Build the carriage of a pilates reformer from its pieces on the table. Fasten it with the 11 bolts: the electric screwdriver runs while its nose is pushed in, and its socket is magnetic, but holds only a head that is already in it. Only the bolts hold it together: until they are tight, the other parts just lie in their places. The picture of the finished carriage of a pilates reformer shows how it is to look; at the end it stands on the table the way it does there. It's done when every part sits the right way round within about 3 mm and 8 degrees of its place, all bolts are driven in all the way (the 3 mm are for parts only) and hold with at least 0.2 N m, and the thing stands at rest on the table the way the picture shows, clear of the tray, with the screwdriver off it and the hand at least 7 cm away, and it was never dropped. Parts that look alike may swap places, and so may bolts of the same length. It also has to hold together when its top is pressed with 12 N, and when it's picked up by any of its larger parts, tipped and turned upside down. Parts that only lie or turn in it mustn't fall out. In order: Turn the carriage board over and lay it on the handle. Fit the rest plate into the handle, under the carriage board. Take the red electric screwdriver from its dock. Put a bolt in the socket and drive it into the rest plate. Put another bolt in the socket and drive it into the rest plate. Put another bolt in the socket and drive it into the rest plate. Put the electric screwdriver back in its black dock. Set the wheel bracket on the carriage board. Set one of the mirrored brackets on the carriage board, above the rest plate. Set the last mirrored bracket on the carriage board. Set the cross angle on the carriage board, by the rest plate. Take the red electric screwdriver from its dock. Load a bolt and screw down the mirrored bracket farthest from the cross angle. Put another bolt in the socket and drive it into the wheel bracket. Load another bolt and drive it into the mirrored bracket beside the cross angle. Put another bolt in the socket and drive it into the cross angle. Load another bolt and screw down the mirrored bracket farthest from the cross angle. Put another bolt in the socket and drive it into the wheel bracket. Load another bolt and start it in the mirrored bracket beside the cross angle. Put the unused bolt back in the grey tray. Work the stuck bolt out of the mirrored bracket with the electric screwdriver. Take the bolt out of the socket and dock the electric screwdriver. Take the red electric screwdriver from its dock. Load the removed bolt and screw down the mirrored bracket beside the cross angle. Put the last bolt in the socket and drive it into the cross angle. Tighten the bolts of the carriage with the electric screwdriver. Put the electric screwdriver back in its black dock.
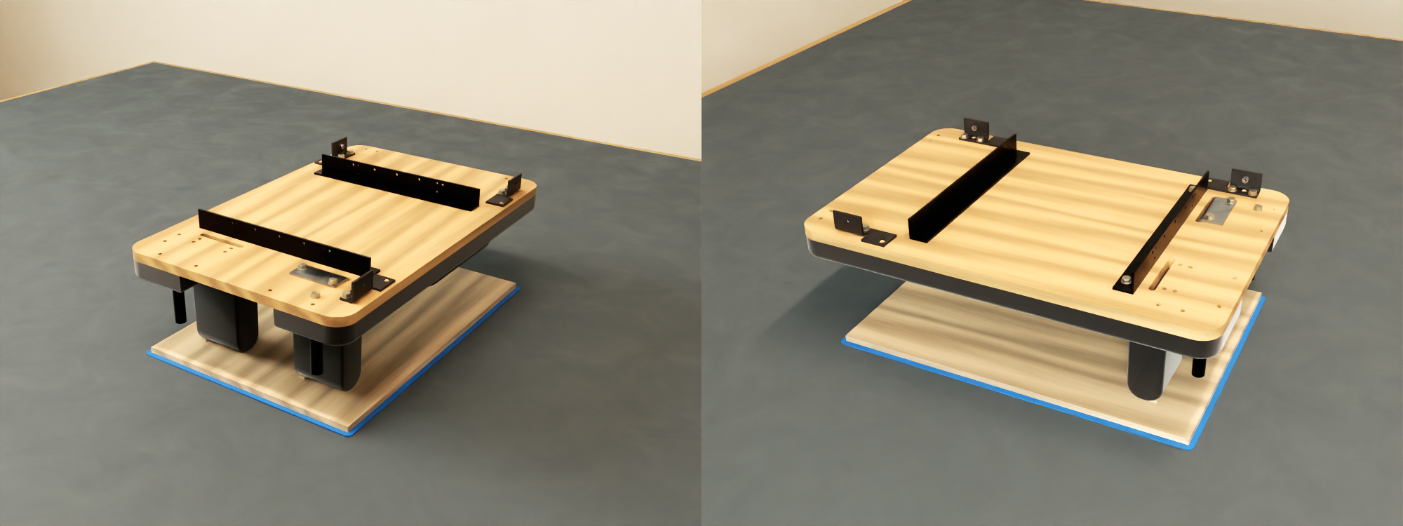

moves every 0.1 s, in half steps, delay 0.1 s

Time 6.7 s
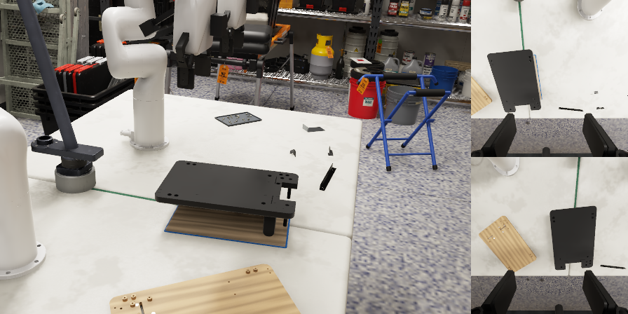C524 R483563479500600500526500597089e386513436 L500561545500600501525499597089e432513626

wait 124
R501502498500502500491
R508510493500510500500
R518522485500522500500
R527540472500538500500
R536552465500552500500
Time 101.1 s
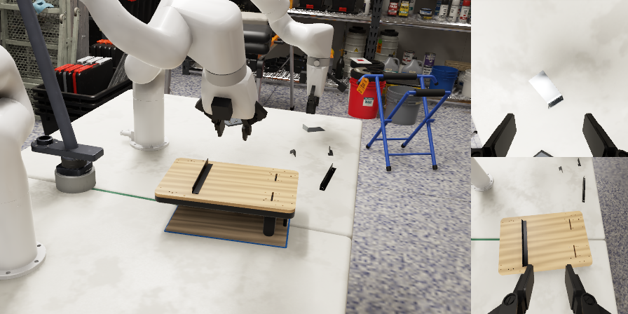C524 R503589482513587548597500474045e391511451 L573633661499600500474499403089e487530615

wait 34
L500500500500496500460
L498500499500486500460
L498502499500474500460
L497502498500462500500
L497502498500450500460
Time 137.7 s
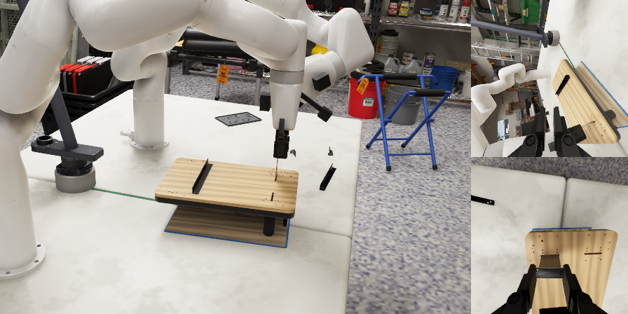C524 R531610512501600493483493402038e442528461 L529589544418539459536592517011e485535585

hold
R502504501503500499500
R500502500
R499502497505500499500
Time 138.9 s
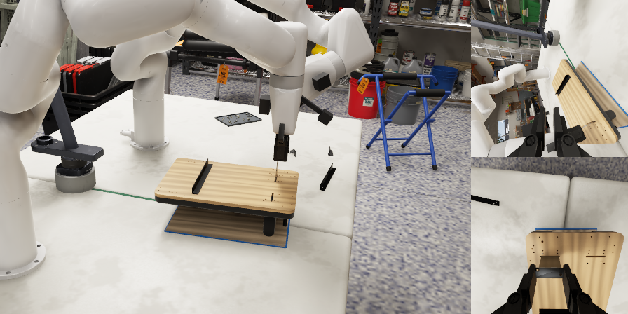C524 R531611511502600501483502401038e440526458 L529589544418539459536592517011e485535585

hold
Re489494524
hold
hold
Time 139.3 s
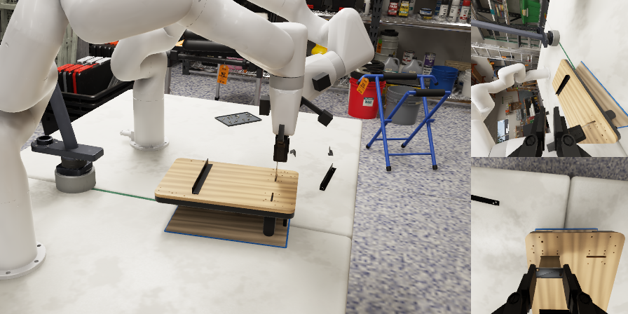C524 R531611511502600501483502401038e438526460 L529589544418539459536592517011e485535585

hold
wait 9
R500502500
R500506500
R500510500
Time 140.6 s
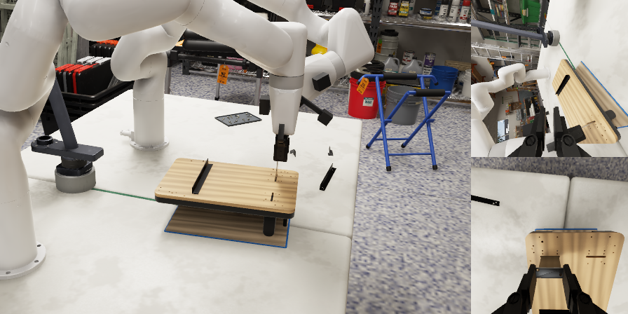C524 R531612511503600501483502401038e438526461 L529589544418539459536592517011e485535585

R498516499
R500522500
R501532498
R500534500
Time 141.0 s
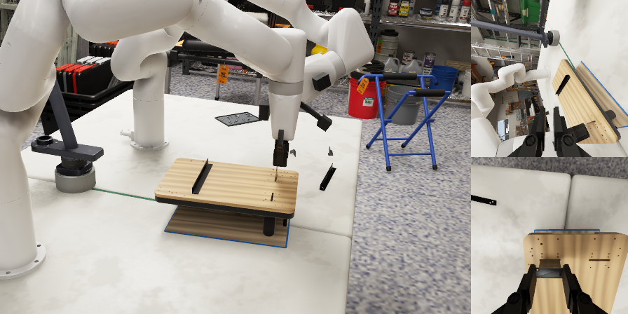C524 R531617511502600501483502401038e440526461 L529589544418539459536592517011e485535585

R498536499
R497530501
R497524501
R497516501
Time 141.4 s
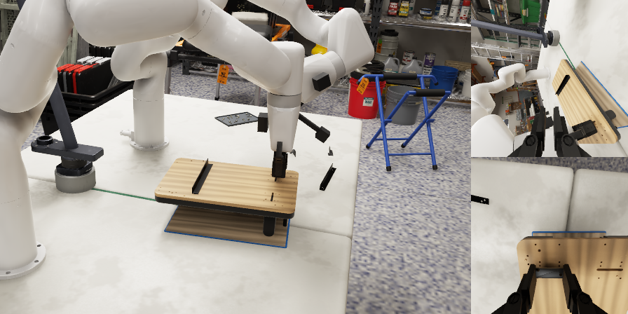C524 R530623511503600501483502401038e441528461 L529589544418539459536592517011e485535585

hold
hold
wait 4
R500502500
R500504500
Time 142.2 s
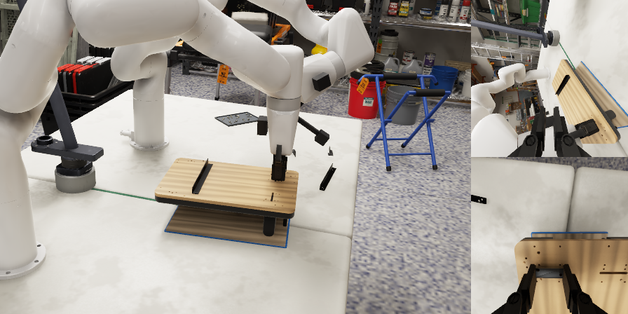C524 R530624511503600501483502401038e441528461 L529589544418539459536592517011e485535585

R500508500
R500510500
R500510500
R500500500
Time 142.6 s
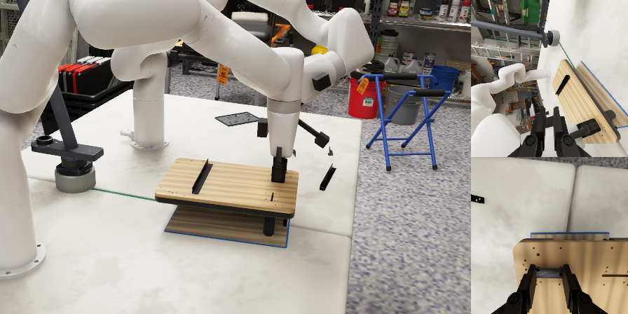C524 R531625511502600501483501401038e442528461 L529589544418539459536592517011e485535585

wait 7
R500500500500500500515
R500500500500500500504
hold
R500498500
R500496500
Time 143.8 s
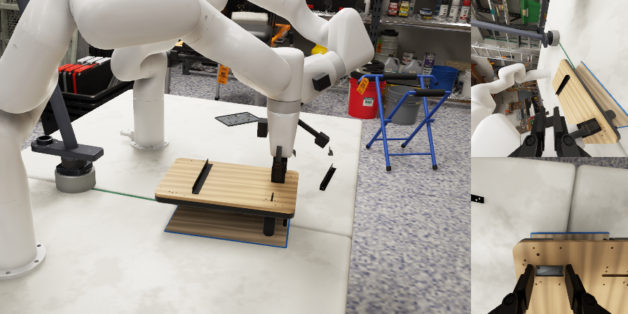C524 R530625511502600501483501401041e442528461 L529589544418539459536592517011e485535585

R500494500
R500494500
hold
hold
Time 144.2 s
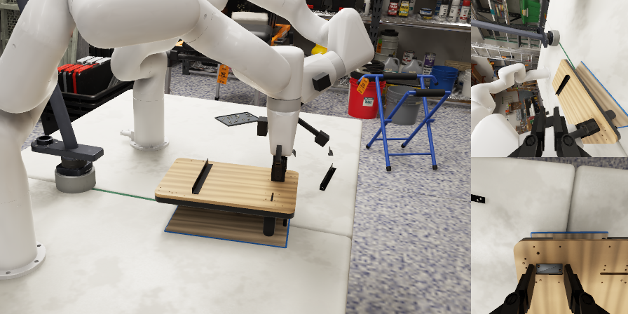C524 R530624511502600501483501401042e442528461 L529589544418539459536592517011e485535585

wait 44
L499500502500500500534
R500496500 L499504513502500497500
R500492500 L498506529504500493500
R500480500 L495512553504500489500
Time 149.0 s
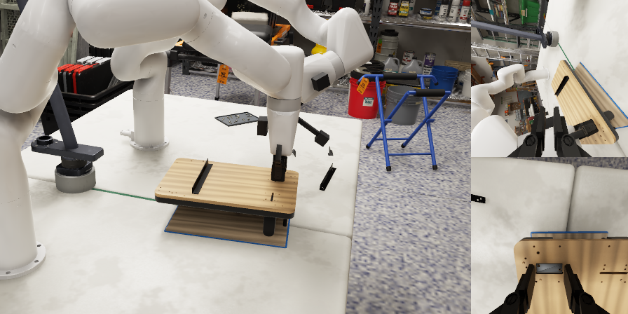C524 R530623511502600501483501401042e441528461 L528589547419542460538591518018e484533585

R501472498 L490520570506500485500
R499462493 L487526587511500481500
R494456483500500500520 L487528596513500477500
R484456468 L486530605512500475500
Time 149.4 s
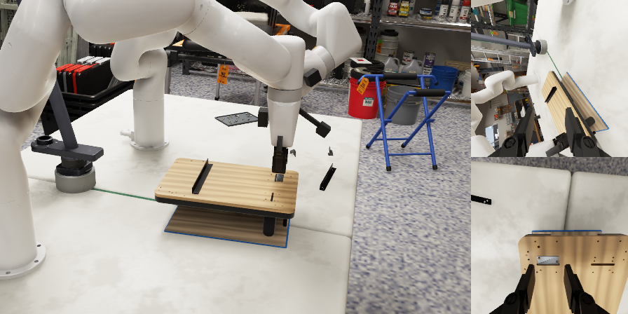C524 R530614508503600501483502401042e438525460 L525595567426556463550583525045e477526590

R475462451499498502500 L487530608512502475500
R465470432 L488528606512502475500
R457476418499496502500 L490528610514502476500
R455480410502496501500 L491526608514500476500
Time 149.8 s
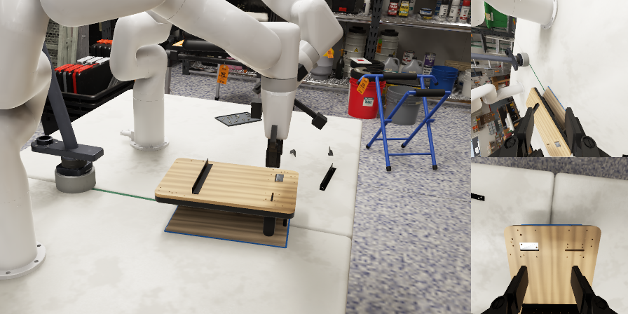C524 R522608493503600501485501401062e427519456 L523601590437571468564571531045e467518598

R453484409502496501500 L487530600512502475500
R453482404499496502500 L483530603513500473500
R453484409499496502500 L485528604512500475500
R454486407499496502500 L484528606514500476500
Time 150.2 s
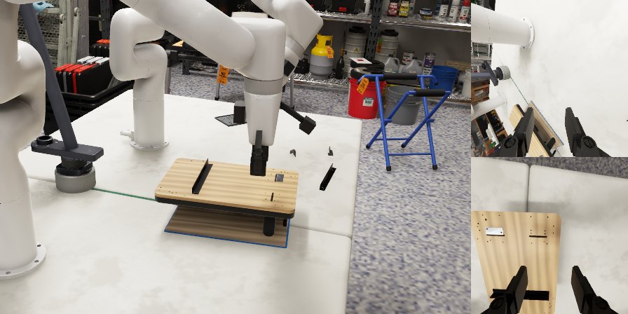C524 R514605476502600501488501401062e413513454 L519607609448582474574558535045e456513609

R453484404 L484528608514500476500
R451482408501496503500 L487528608512500475500
R449482407501496503500 L487530603512502475500
R449482409499496502500 L490528602514500476500e444502551
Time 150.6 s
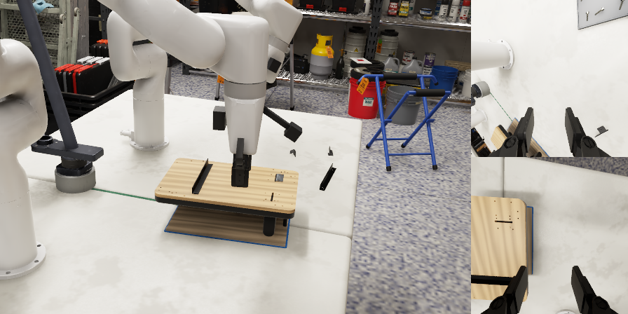C524 R504602456501600501491501400062e401511454 L515613631463591481582541539045e444512619

R448482406 L491528605515500474500
R450482410500496500500 L492528603512500475500
R450484405499496502500 L489530604512500475500
R455484410499496502500 L490528602514500476500
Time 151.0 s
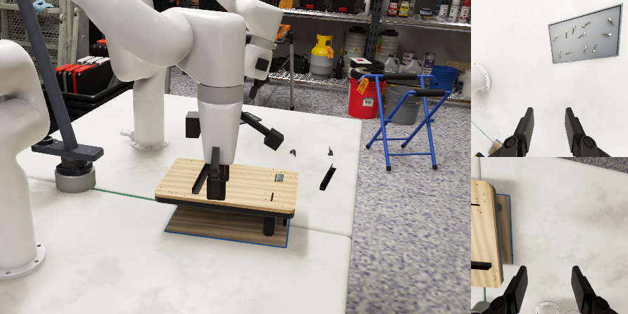C524 R492598434501600501494501400062e391511455 L512620655481598490588521542045e435513626

R455486410499496502500 L488526606514498476500
R453482404500496500500 L490524598511500476500e480504511
R452480406 L492520587510500478500
R454482407499496502500 L493516565509500484500
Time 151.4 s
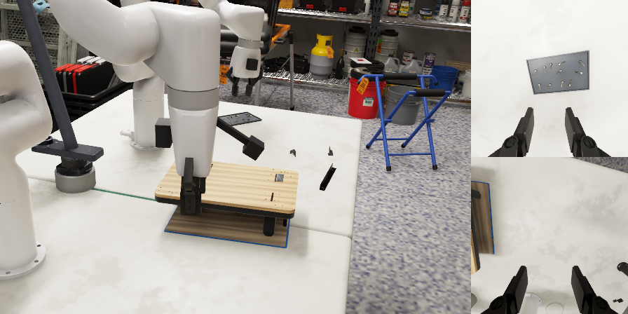C524 R484595417501600501497501400062e386512455 L510624672495600497590506543045e432513628

R453482404499496502500 L492510551509498489500
R454482407499496502500 L496506528
R451484408499496502500
R452484406
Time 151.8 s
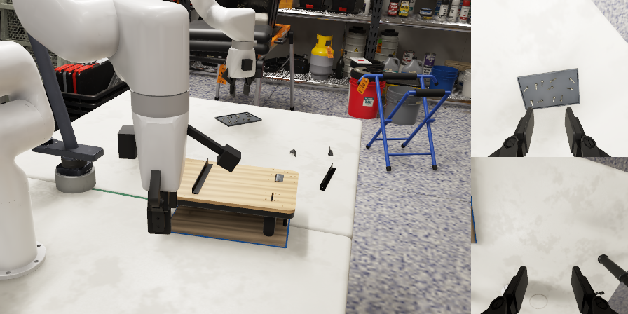C524 R474591396500600501500501400062e386512454 L509626679500600500590500543045e432513628

R457484406500496500500
R453484404
R450482405499496502500
R452482406
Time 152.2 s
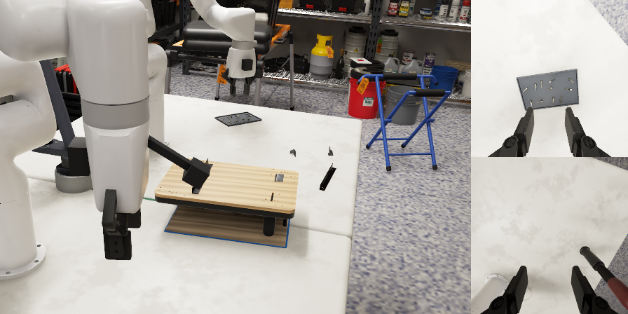C524 R464587374500600500503500400062e389511451 L509626679500600501590500543045e432513628

R452486406499496502500
R450486405500496500500
R451486408500496500500
R451490408
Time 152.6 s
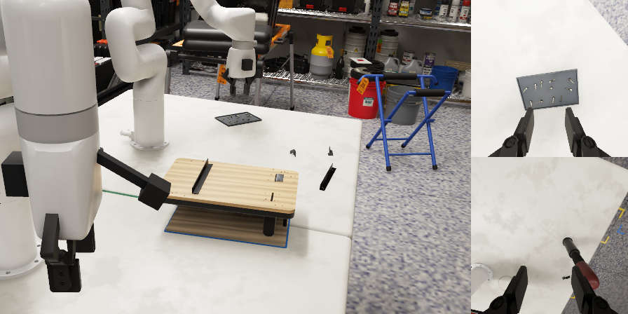C524 R455584356500600501506501400062e396512445 L509626679500600501590500543045e432513628

R457496418499496502500
R466504430
R475514447498498499500
R487524467
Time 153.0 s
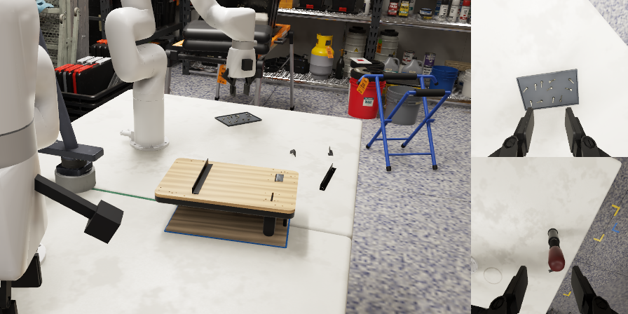C524 R448585341500600500508500400062e403513438 L509626679500600501590500543045e432513628

R490530481
R500524496
R500520500
R501510503
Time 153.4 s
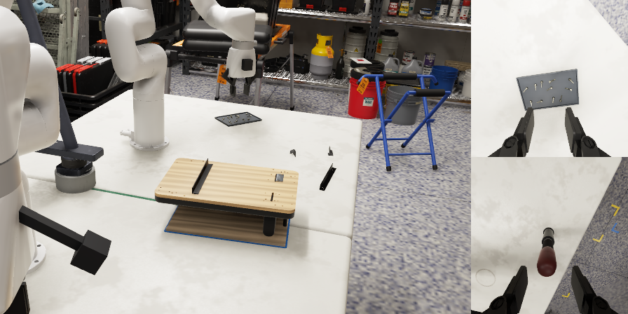C524 R446590339500600500508500400062e405513436 L509626679500600501590500543045e432513628

R501506503
hold
hold
hold
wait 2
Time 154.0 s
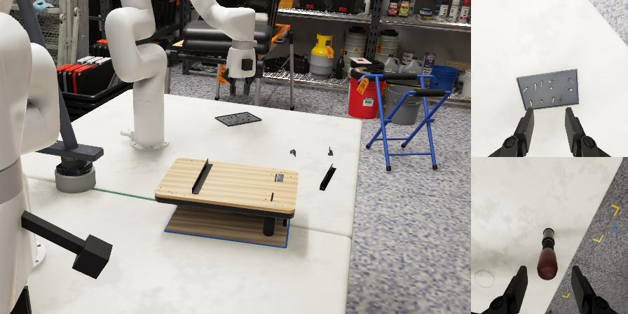C524 R447591339500600500508500400062e405513436 L509626679500600501590500543045e432513628

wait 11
R500502500
R500512500
R499524502
R498540503
R498548503
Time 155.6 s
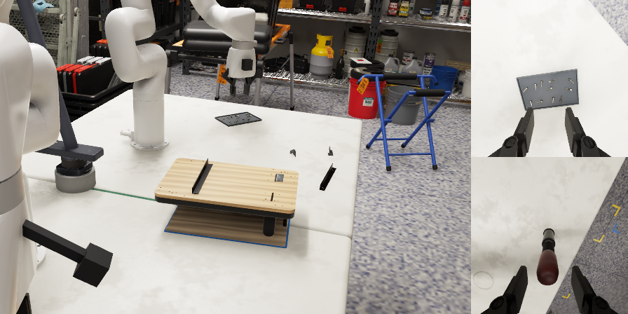C524 R446595339500600500508500400062e405514436 L509626679500600501590500543045e432513628

R496554502
R497550501
R498542503
R500530504
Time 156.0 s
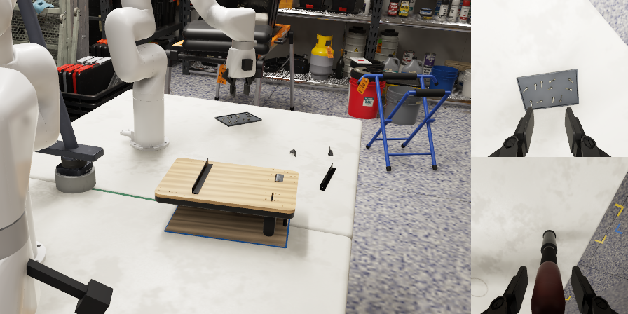C524 R446606340500600500508500400062e407514435 L509626679500600501590500543045e432513628

hold
R500504500
hold
R500500500500500500460
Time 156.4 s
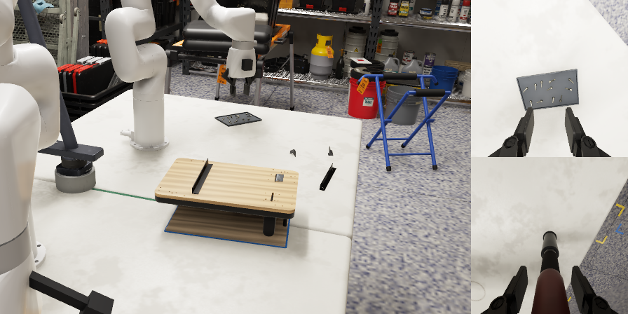C524 R446608340500600500508500400062e407514434 L509626679500600501590500543045e432513628

R500500500500500500460
R500500500500500500460
R500500500500500500460
R500500500500500500460
R500500500500500500460
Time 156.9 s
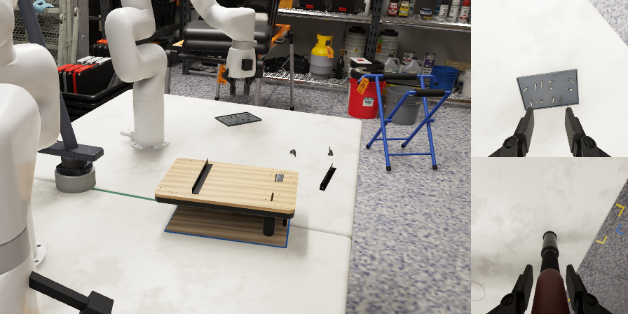C524 R446608340500600500508500400039e407514434 L509626679500600501590500543045e432513628

R500500500500500500465
hold
hold
hold
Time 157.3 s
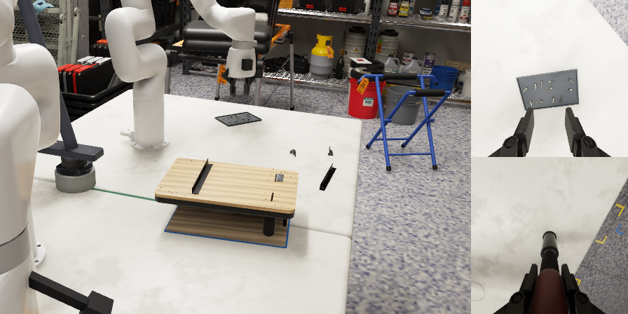C524 R446608340500600500508500400034e407514434 L509626679500600501590500543045e432513628

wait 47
R500498500 L499502497498500499464
R500494500 L497506489495496497500
R500486500 L493514475491492495500
R498472499 L489524459488490493500
